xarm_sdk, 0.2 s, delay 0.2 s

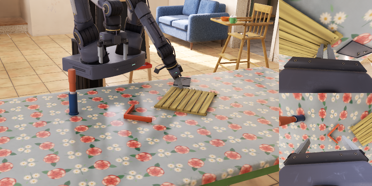R 433 -372 1022, 0 0 -100, 34 94 0, 110. L 500 89 791, 27 34 -90, -76 65 2, 12. Base. Camera 1514 -1470 1446, -60 72 -36, 76 65 2
right.set_servo_cartesian([433.0, -372.2, 1022.2, 179.9, 0.1, 160.1])
right.set_gripper_position(849)
left.set_servo_cartesian([499.7, 89.0, 790.6, 178.7, 25.7, -131.1])
left.set_gripper_position(94)
base.move(0.0, 0.0, 0.0)

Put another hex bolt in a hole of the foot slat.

right.set_servo_cartesian([433.0, -372.1, 1022.3, 179.9, 0.1, 160.1])
right.set_gripper_position(850)
left.set_servo_cartesian([497.4, 86.2, 802.4, 178.7, 25.7, -131.1])
base.move(0.1, 0.0, 0.0)
